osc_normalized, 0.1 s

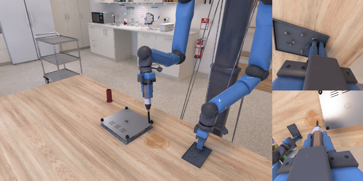R 438 -126 238, 10 25 -96, 0 -97 -25, 33. L 318 157 16, 1 -4 -100, -96 -29 1, 8. Base. Camera 1034 516 694, -56 -70 -44, -78 63 0

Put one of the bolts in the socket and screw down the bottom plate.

[0.000, 0.000, 0.000, 0.000, 0.000, 0.000, 0.51, 0.000, 0.000, 0.000, 0.000, 0.000, 0.000, 1.00, 0.000, 0.000, 0.000]
